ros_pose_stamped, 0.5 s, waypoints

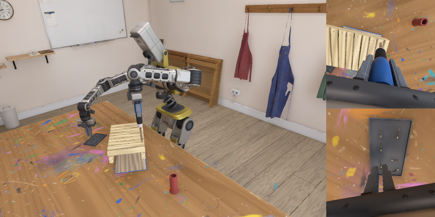R 544 -181 59, 0 0 -100, -73 69 0, 10. L 435 318 357, 0 0 -100, 53 85 0, 36. Base. Camera 992 1244 868, -55 -72 -42, -77 63 -6
right_pose: {position: {x: 0.5439, y: -0.1809, z: 0.0589}, orientation: {x: -0.395, y: 0.919, z: 0.000, w: 0.000}}
right_gripper: {position: 0.0098}
left_pose: {position: {x: 0.4355, y: 0.3182, z: 0.3573}, orientation: {x: -0.274, y: -0.962, z: -0.002, w: 0.001}}
left_gripper: {position: 0.0362}
base: {forward: 0.0000, left: 0.0000, turn_left: 0.000}

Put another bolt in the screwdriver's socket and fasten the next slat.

right_pose: {position: {x: 0.5437, y: -0.1810, z: 0.0590}, orientation: {x: -0.395, y: 0.919, z: 0.000, w: 0.000}}
right_gripper: {position: 0.0099}
left_pose: {position: {x: 0.4349, y: 0.3174, z: 0.3521}, orientation: {x: -0.275, y: -0.961, z: -0.001, w: 0.002}}
left_gripper: {position: 0.0262}
